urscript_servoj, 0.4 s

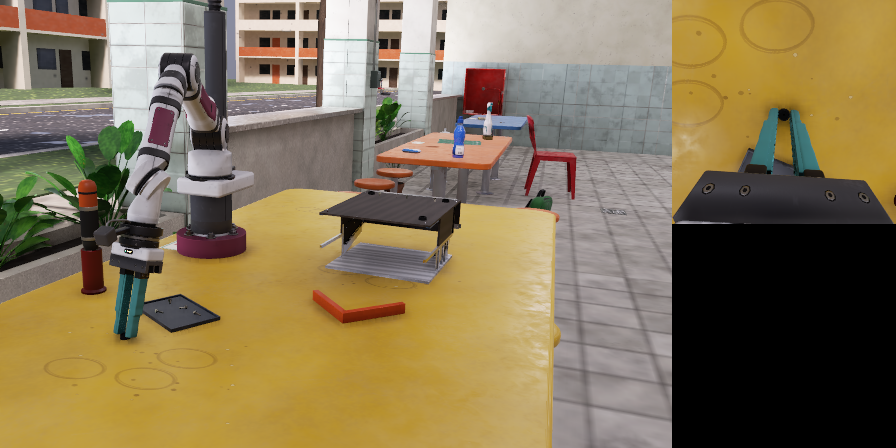R joints 71 57 79 -23 38 -151, 143 -522 777, -5 -25 -97, -99 16 0, 16. Camera 773 -1317 1193, -31 92 -23, 94 33 3
servoj([1.2464, 0.9896, 1.3707, -0.4064, 0.6622, -2.6393])
rq_move(205)

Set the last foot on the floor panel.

servoj([1.2397, 0.9168, 1.4141, -0.4082, 0.6967, -2.6523])
rq_move(224)
